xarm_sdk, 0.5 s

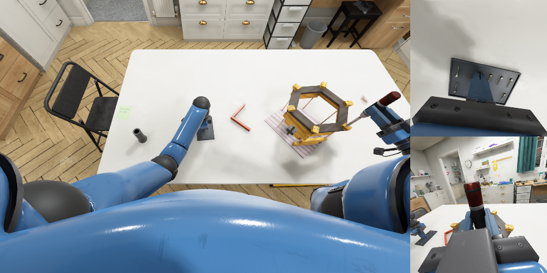R 435 -605 343, 93 36 1, 36 -93 0, 29. L 530 16 15, 0 0 -100, 99 13 0, 2. Base. Head 0 64. Camera 91 0 826, 44 0 -90, 0 -100 0
right.set_servo_cartesian([435.5, -604.6, 343.0, 11.0, -89.4, -170.1])
right.set_gripper_position(266)
left.set_servo_cartesian([530.3, 16.4, 15.0, 180.0, 0.0, 97.5])
left.set_gripper_position(16)
base.move(0.0, 0.0, 0.0)
head.move(0.1, 64.1)

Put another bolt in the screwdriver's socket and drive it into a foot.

right.set_servo_cartesian([435.6, -605.9, 335.5, 23.4, -89.7, -182.4])
right.set_gripper_position(0)
left.set_servo_cartesian([531.2, 7.7, 38.8, 180.8, 1.9, 100.5])
left.set_gripper_position(2)
base.move(0.0, 0.1, 0.0)
head.move(0.2, 64.1)
